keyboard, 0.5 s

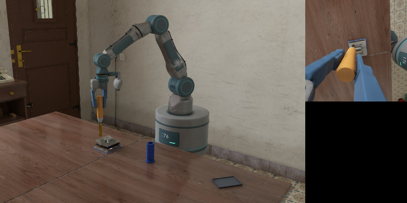R -265 504 1724, -1 100 0, 92 0 40, 32. Base. Camera 1505, 0 27 96, 100 -1 0

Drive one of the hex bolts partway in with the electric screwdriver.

> a3 r19 s2 x32
